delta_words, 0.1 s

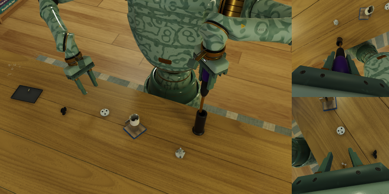R -245 916 828, 32 90 -30, -67 0 -74, 50. L 184 710 663, 1 100 1, -48 0 88, 35. Base. Camera 989, -1 76 65, 100 1 0

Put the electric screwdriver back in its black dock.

R left 15 down 1 away 14 tipaway 5 tipleft 6 L right 7 down 25 near 1 cw 1 close 34 B500500500
